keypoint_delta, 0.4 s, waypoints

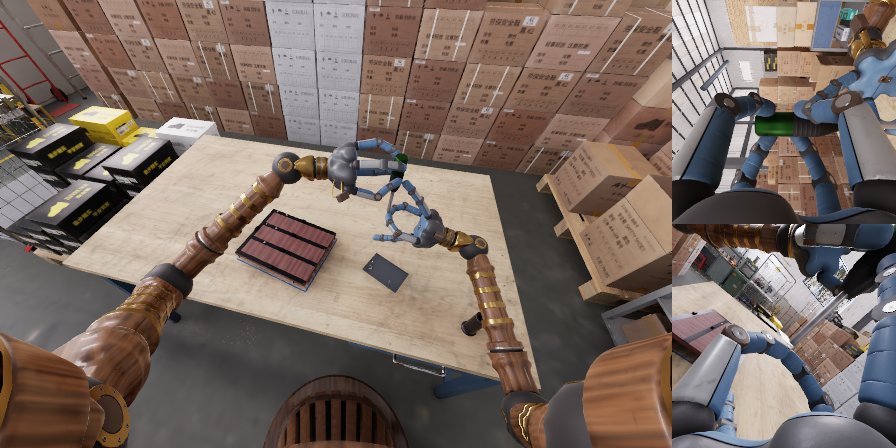R 160 569 514, -92 -19 33, 34 0 94, 0, tips 0 -7 162, 135 0 167, 0 8 162, -134 0 167. L 158 395 514, 100 1 0, -1 69 -72, 39, tips 0 31 176, 30 2 177, -1 -28 177, -29 -1 177. Base. Head 0 50. Camera 835, 0 77 64, 100 0 0

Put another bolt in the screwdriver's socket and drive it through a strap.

R499509500501500501501500501t500501499i500500500m500499499r500500500 L500499500500491510500511490t497480489i470480481m519531479r530519481 B500500500 E499501
